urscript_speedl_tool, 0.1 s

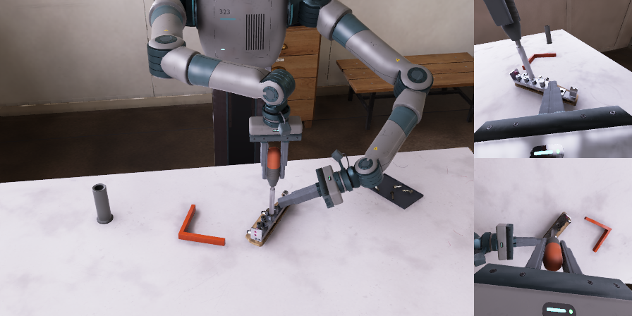R 91 843 1143, 0 100 3, -100 0 -4, 35. L 127 991 1200, -92 39 -3, -3 0 100, 0. Base. Camera 1032, 0 57 82, 100 1 0

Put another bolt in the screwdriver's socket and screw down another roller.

speedl(in_tool([-0.004, 0.005, 0.000, 0.00, 0.00, 0.00]), a=5) # right
rq_move(205) # right
speedl(in_tool([0.000, 0.000, 0.000, 0.00, 0.00, 0.00]), a=5) # left
rq_move(255) # left
set_base([0.000, 0.000, 0.00])
